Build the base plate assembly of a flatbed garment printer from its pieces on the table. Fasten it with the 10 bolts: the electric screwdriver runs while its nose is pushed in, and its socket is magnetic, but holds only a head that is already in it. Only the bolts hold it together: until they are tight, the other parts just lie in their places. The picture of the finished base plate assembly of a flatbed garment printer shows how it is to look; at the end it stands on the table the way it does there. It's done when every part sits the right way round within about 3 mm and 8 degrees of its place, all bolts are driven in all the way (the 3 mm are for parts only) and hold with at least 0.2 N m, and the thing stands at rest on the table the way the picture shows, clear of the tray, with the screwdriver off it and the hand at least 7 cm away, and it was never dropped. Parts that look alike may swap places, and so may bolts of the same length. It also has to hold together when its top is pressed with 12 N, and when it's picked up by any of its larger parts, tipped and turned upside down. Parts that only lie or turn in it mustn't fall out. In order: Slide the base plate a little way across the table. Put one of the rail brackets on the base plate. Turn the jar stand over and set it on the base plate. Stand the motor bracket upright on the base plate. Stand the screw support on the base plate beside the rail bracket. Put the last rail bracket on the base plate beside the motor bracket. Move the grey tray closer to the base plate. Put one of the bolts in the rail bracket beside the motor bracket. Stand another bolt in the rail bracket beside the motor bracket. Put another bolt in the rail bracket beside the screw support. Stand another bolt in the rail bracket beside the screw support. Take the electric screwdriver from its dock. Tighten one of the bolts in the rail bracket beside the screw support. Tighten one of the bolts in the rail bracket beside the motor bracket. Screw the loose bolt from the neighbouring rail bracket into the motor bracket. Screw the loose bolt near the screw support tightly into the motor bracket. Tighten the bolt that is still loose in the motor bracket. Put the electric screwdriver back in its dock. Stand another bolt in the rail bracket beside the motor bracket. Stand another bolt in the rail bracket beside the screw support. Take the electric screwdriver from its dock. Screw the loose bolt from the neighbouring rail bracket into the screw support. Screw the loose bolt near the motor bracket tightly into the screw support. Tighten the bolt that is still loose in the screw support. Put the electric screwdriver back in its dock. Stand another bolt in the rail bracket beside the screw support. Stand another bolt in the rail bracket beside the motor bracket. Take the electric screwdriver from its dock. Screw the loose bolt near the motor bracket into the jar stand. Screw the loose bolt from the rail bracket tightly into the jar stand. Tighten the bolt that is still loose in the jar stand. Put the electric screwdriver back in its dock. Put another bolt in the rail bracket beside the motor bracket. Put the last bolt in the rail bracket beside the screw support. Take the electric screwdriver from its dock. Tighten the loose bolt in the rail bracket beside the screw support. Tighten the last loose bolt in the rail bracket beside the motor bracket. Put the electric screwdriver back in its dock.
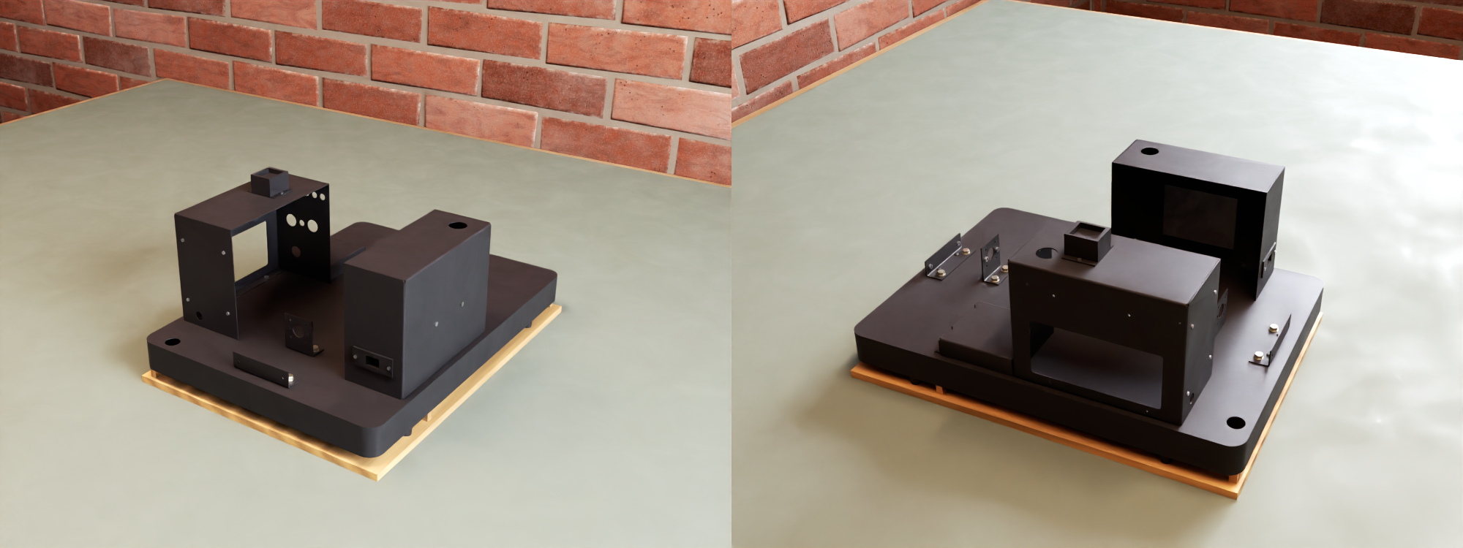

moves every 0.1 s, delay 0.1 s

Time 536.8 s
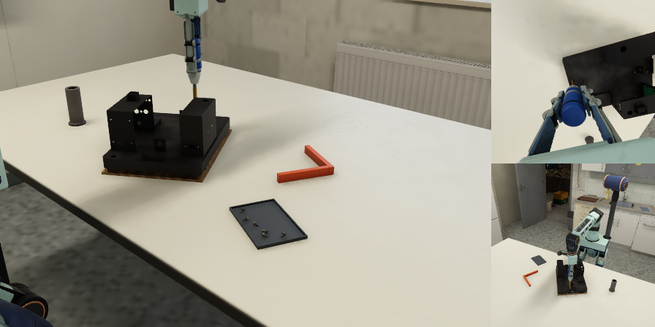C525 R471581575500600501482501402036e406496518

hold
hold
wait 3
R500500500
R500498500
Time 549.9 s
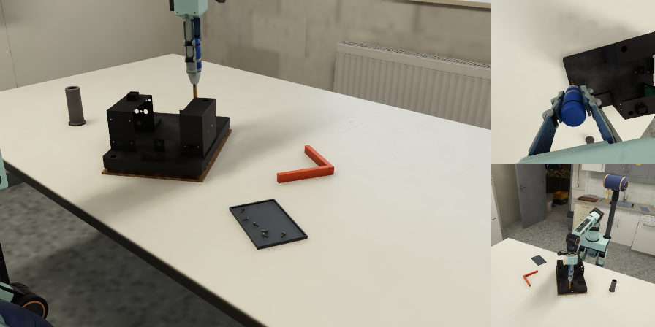C525 R471581575500600501482501402036e405496519

R500500499
hold
hold
hold
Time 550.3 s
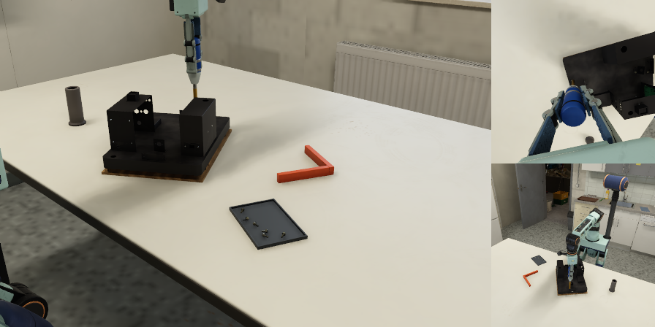C525 R471581575500600501482501402036e405495519

hold
hold
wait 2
R499499499
hold
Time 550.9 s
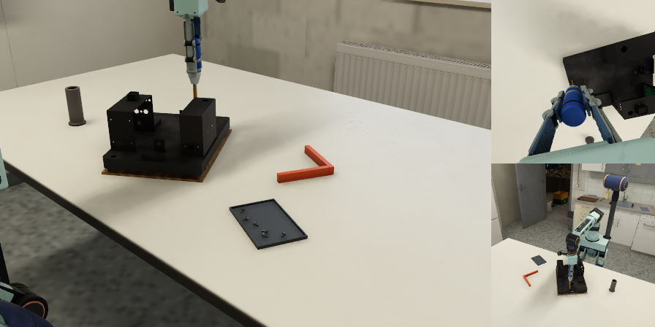C525 R471581575500600501482501402036e405495518

hold
hold
hold
hold
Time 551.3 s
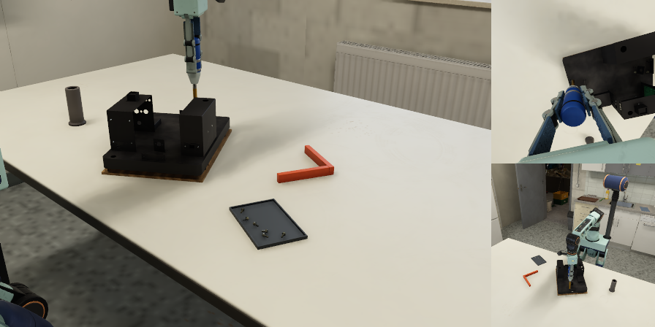C525 R471581575500600501482501402036e405495518

hold
hold
R499499499
R499499498
hold
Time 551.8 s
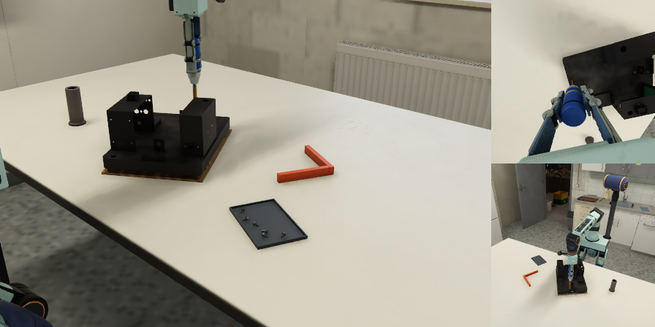C525 R471580575501600501482501402036e405495518

hold
R500500500
hold
hold
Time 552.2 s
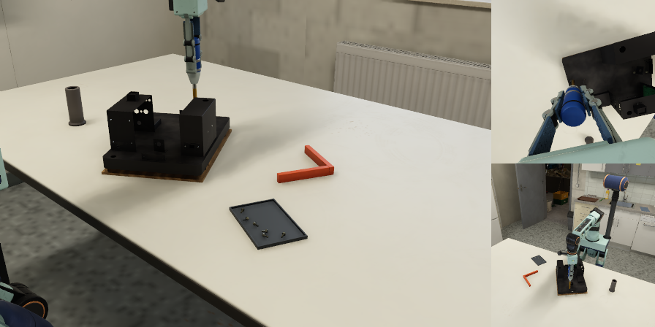C525 R471580575500600500482500402036e405495518

hold
hold
hold
R500500501
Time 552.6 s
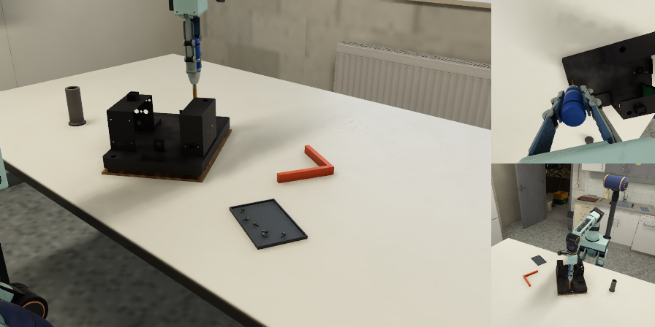C525 R471580575500600500482500402036e405495518

hold
R501500501
hold
hold
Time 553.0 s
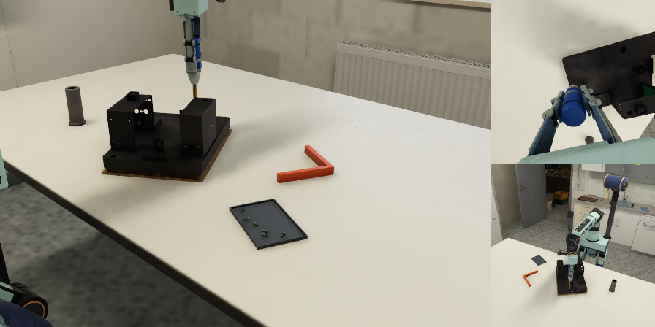C525 R471581575500600500482500402036e406496519

hold
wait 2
R500500500
R500501500
R500504500
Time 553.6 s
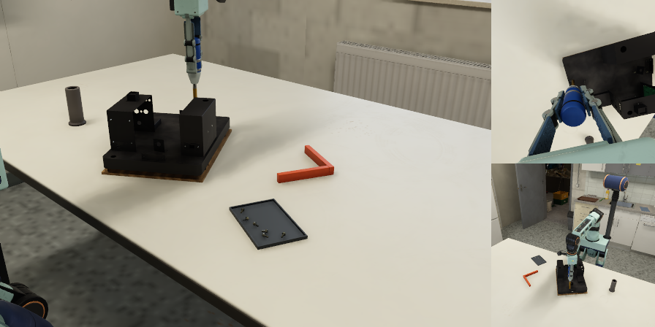C525 R471581575500600500482500402036e406496519

R500505500
hold
hold
hold
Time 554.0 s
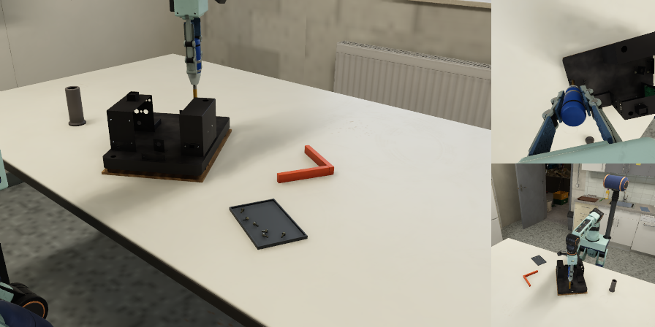C525 R471581575500600500482500402036e406496519

hold
hold
hold
hold
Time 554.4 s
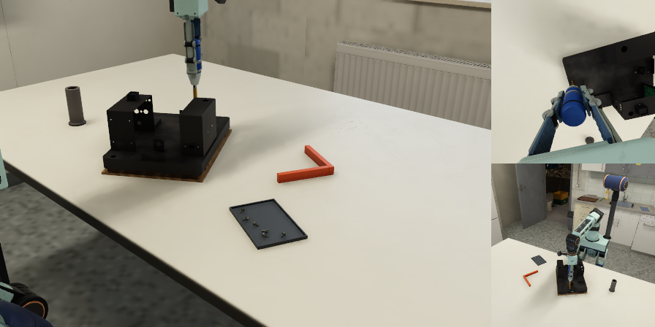C525 R471581575500600500482500402036e406496519

hold
R500501500
R500499500
R500499500500487500500
R500499500500468500500
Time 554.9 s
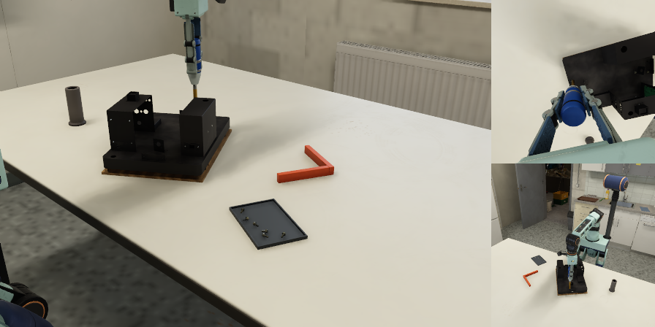C525 R471581575500600500490500400036e406496518

R500499500500457500500
R500499500500454500500
R500499501500454500500
R500499501500454500500
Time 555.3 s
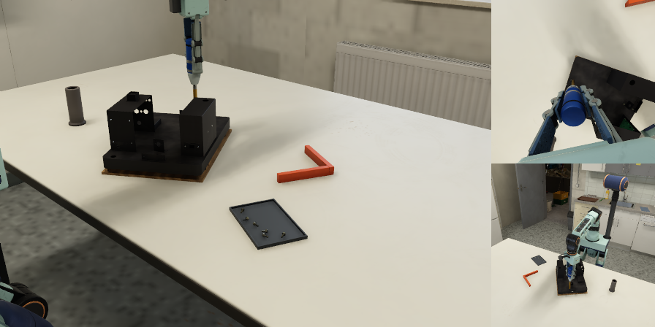C525 R471581575500600500555500416036e409494516

R499499500500454500500
R499500500500454500500
R499500500500454500500
R500500500500455501500
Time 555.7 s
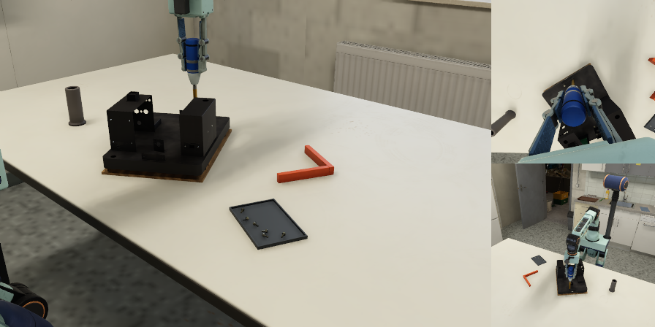C525 R471581576501600500598499480036e411493513

R499500500500455501500e505503496
R499499499500454500500
R498499499500455500500
R499499499499455500500
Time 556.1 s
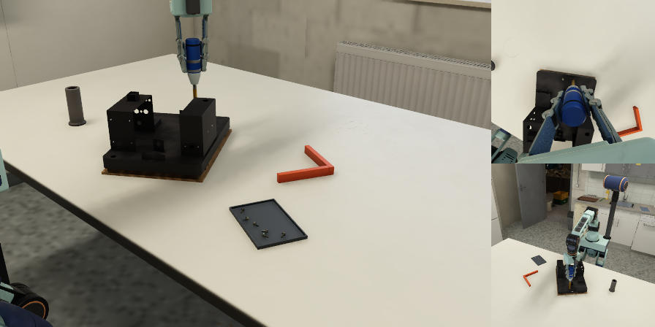C525 R471581576500600501588499547036e414493510

R500499499499454500500
R500499499499455500500
R500499499500454501500
R500499499500455500500
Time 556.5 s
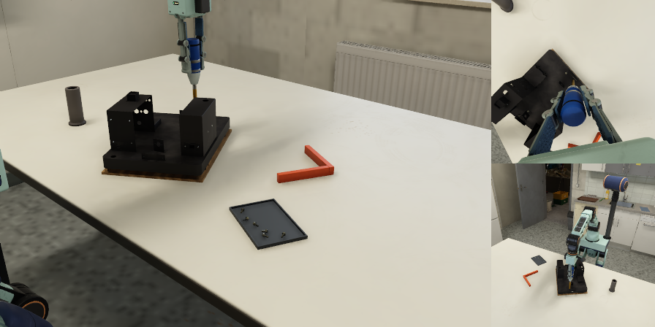C525 R470581576500600500546500589036e417493508

R500499499500468500500
R500499499499486500500
hold
hold
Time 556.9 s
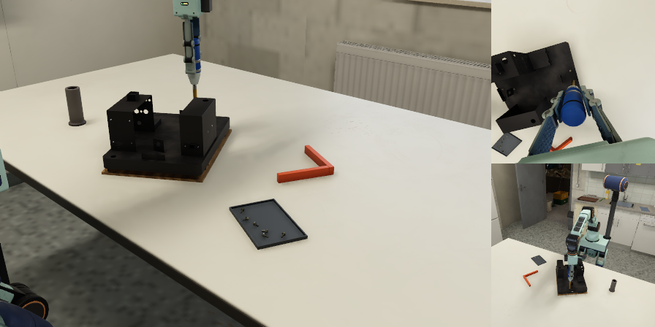C525 R470581575500600500518500598036e418493507

hold
hold
R500496500
R500493499e498493502
R500493499
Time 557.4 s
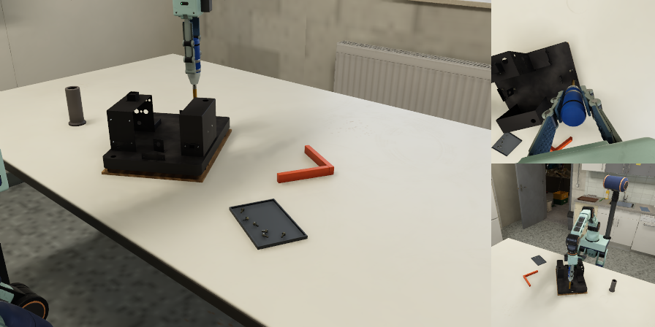C525 R471580575500600500518500598036e418492507

hold
R499499501
hold
hold
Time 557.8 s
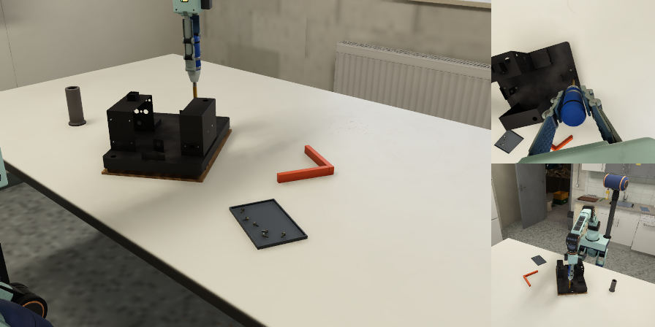C525 R470579575500600499518501598036e418491507

hold
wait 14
R500497500
R500492500
R499486498500503500500
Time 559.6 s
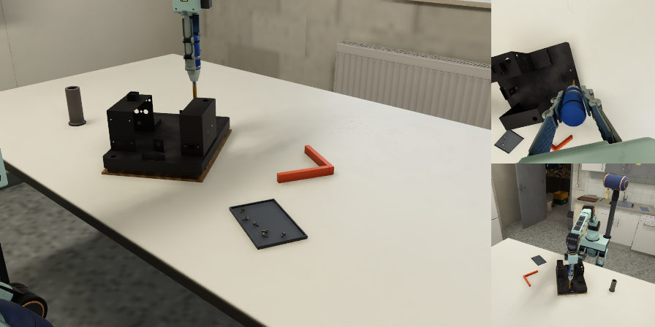C525 R470578575500600500518500598036e418491507

R498482495500508500500
R497481491500515500500
R496484486500523500500
R495488481500530500500
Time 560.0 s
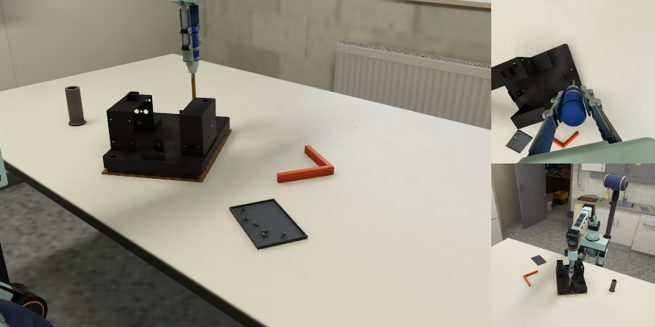C525 R470571573500600500535500594036e415486504

R494494479500534500500
R495497477499537500500
R494499478499537500500
R494499477500537500500
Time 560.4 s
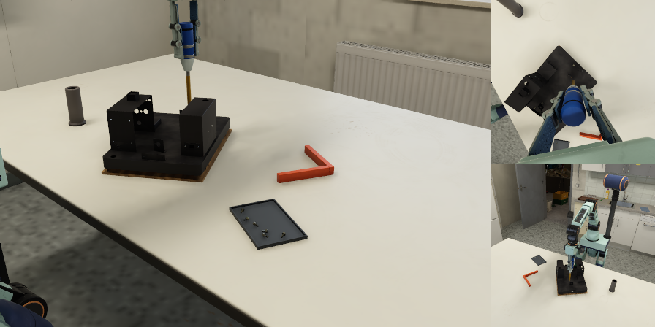C525 R467569562500600500581500558036e409479499

R493498477500537500500
R494497477499536501500
R494498477499537501500
R495499476500537500500
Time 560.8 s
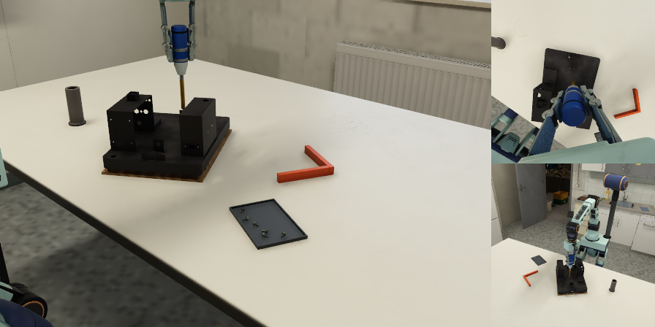C525 R465569553500600500599500513036e404473494

R495499474500538500500
R495499474499537500500
R496500474499537500500
R495500474499536500500e487491493
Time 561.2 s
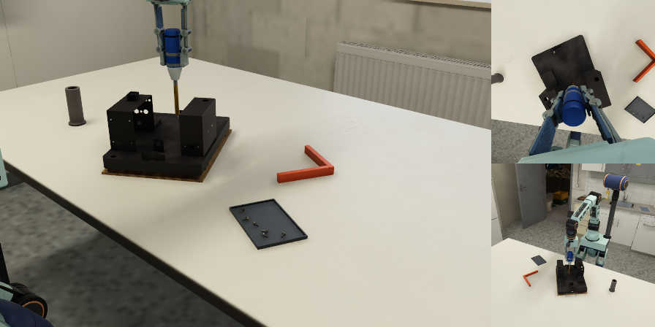C525 R463569542500600500590500456036e398468489

R495499474500537500500
R493498474500537500500
R493498473499537500500
R493498472499537501500
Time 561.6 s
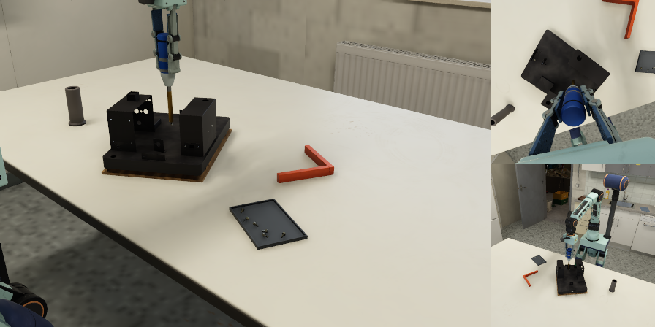C525 R460569530501600501553500415036e392464484

R493498473500537501500
R494498475500534500500
R494499479499529500500
R495500483499522500500
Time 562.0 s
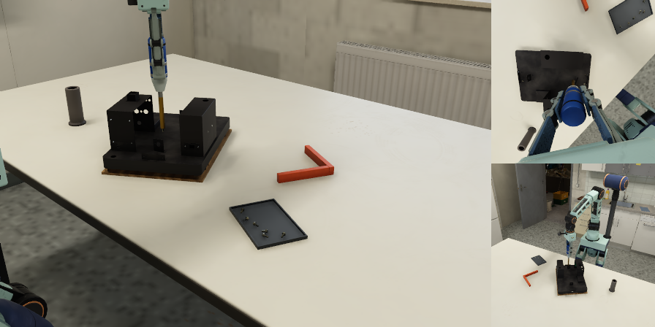C525 R457569519501600501502501400036e388461478

R497500489500514500500
R499499494500508500500
hold
R500499500500501500500
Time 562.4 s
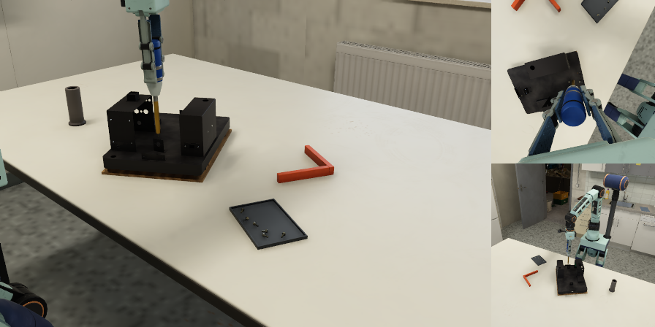C525 R456569515501600500482500402036e387460477

hold
hold
hold
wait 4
R499501500
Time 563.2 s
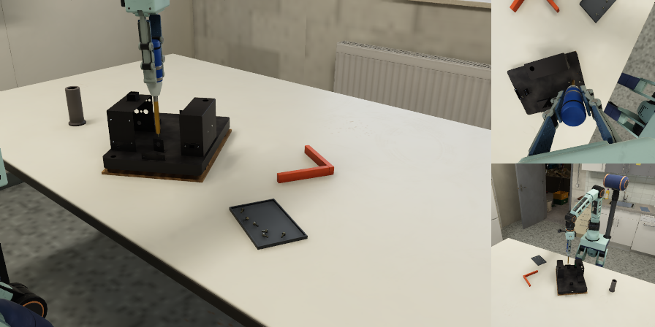C525 R456569515501600500482500402036e387460477

R499503500
R500505500
R500505500
R500505500
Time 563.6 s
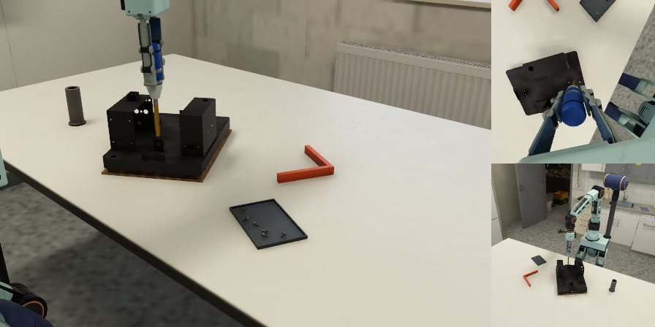C525 R456572515501600500482500402036e388461478

R500504500
R500504500
R499504500
R500504500
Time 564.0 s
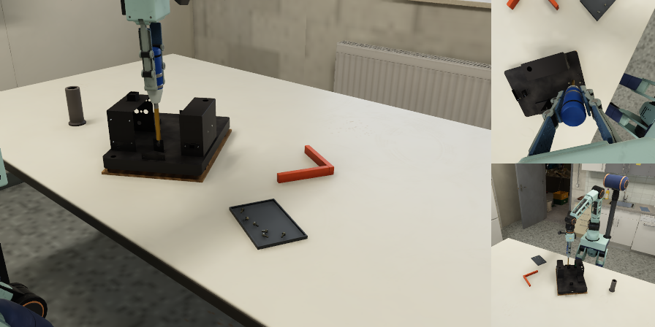C525 R456574515501600500482500402036e388461479

R500505500
R500505500
R500505500
R500504499
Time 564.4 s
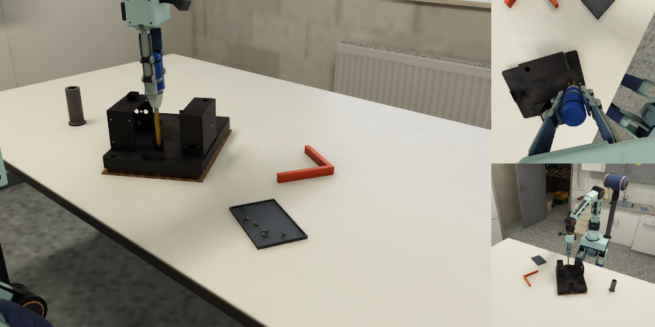C525 R456577515501600500482500402036e389462480

R500504499
R500504499
R500504500
R499502500
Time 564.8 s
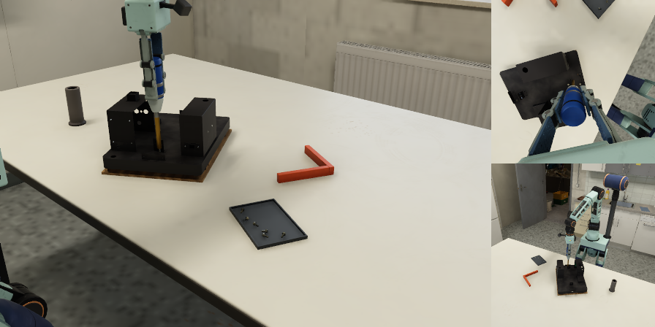C525 R456579515501600500482501402036e390462481

R499500500
hold
hold
hold
hold
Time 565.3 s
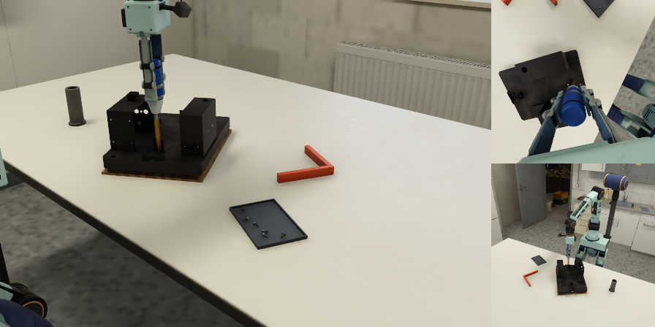C525 R456579515501600500482500402036e390462481

hold
R500500500
R501500501
R501499502
R501498503
R501499502
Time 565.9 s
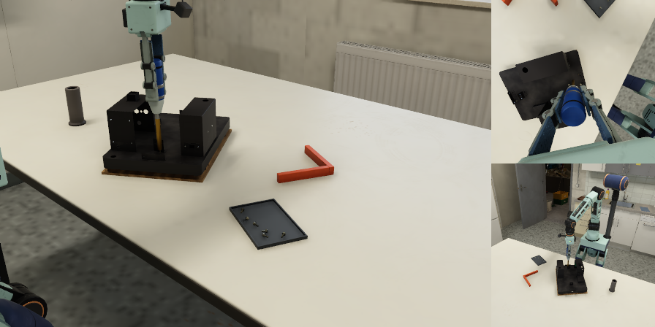C525 R456579516501600500482500402036e390462482

R502499502
R502499502
R502499501
R502499501
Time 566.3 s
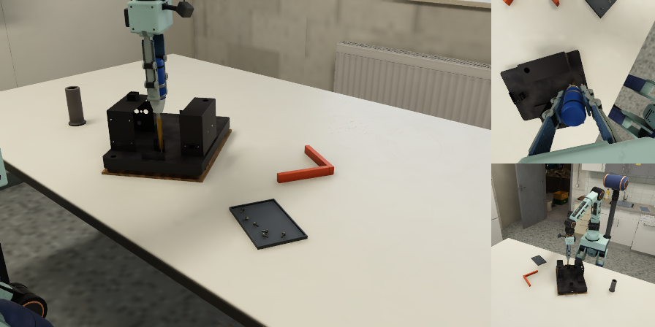C525 R457580516501600500482500402036e391463482

R502499501
R502499501
hold
hold
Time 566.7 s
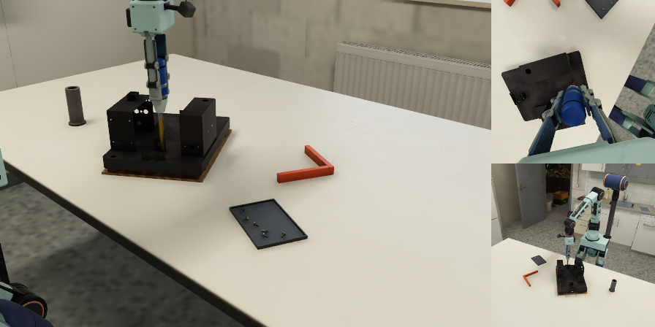C525 R458580517501600500482500402036e391463483

R500499500
hold
hold
hold
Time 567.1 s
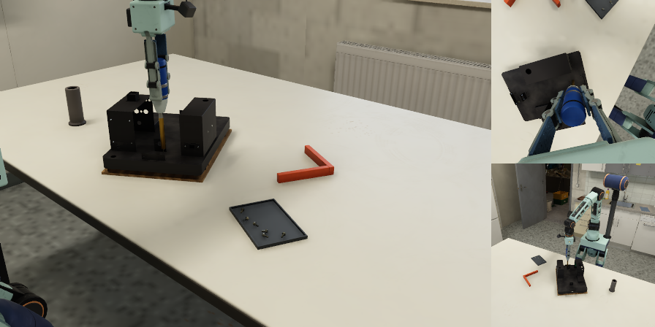C525 R458580517501600500482500402036e391463483

hold
R500499499
R499497498
R499494498
R499490499
R500483499
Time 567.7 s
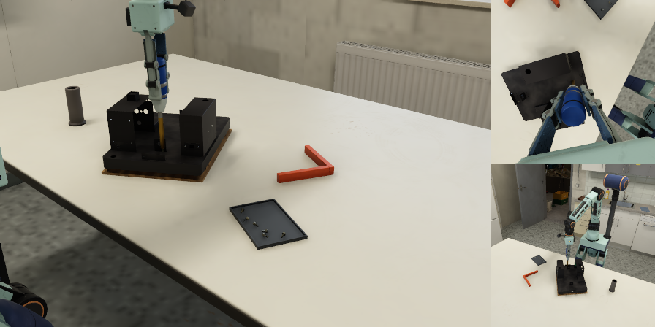C525 R458578516501600500482500402036e390462482

R500479500
R500480500
R500485500
hold
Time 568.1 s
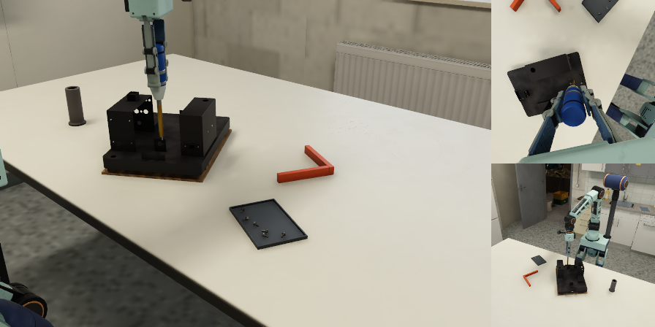C525 R458570516501600500482501402036e388461478

hold
R500499501
hold
hold
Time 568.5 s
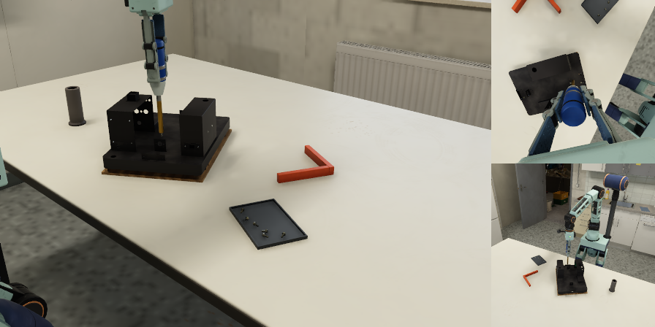C525 R458569516501600500482500402036e388461478

R500499501
R501499505
R503499511
R506499519
R508499528
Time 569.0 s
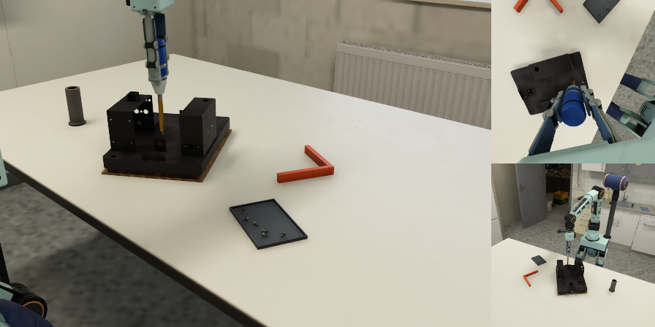C525 R459569519501600500482500402036e390462482

R510498538
R512498544e510516531
R513499544
R514500544
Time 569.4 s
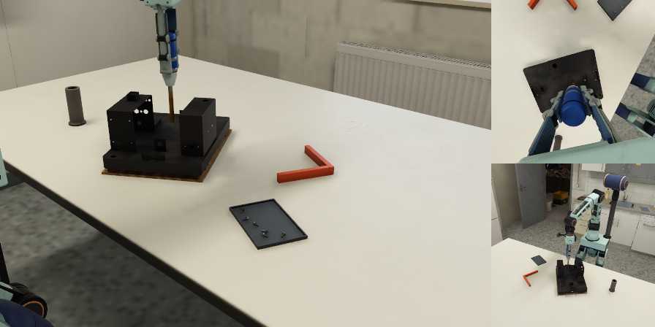C525 R463569536500600500482500402036e395469495

R514500546
R513500547
R512500547
R512500546
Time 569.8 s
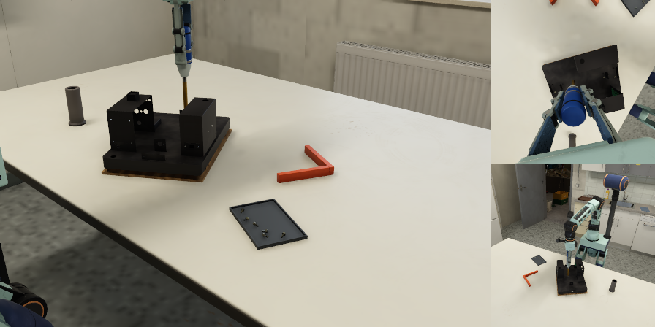C525 R469569557500600499482499402036e402481507

R510499541
R509499532
R507499520
R504499511
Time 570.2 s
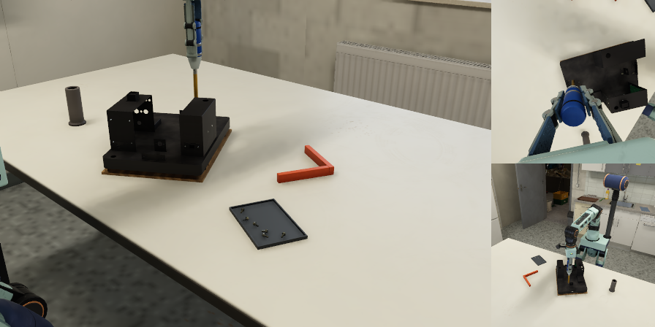C525 R473570573500600500482500402036e408492515

R501499505
hold
R500499500
hold
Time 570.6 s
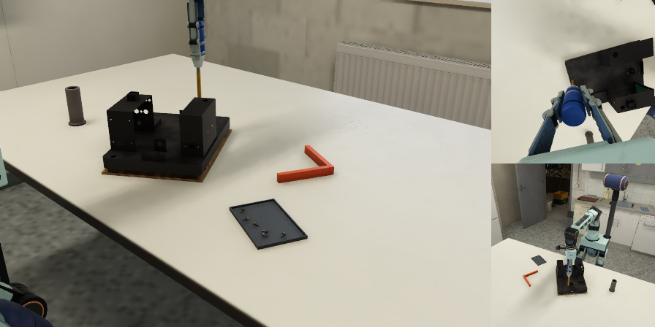C525 R474570575501600500482500402036e409493516

hold
hold
hold
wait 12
R499499495
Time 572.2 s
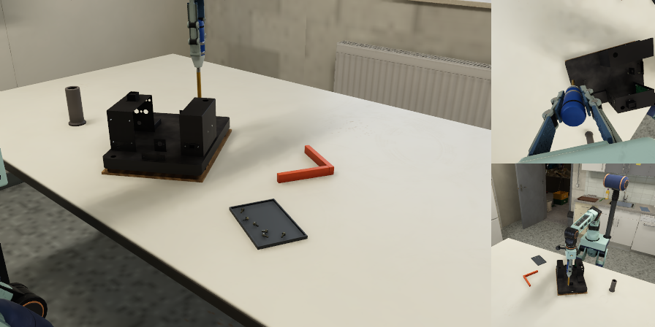C525 R474570575501600500482500402036e409493516

R497498489
R494498480
R491499470
R488499459
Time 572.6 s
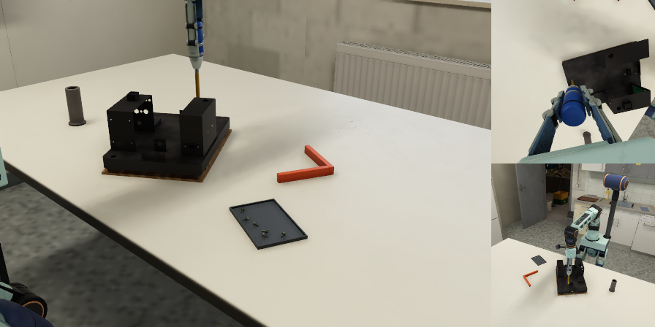C525 R472570569501600501482501402036e404485511

R486498451
R486497450
R486497449
R486497451
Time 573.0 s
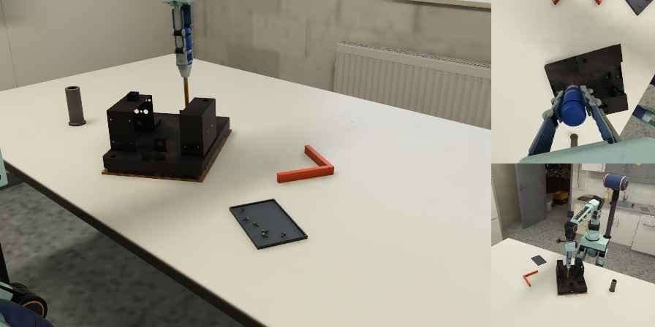C525 R467570548501600501482502402036e396471497

R486498450499500501500
R487499456
R489501462
R493501473
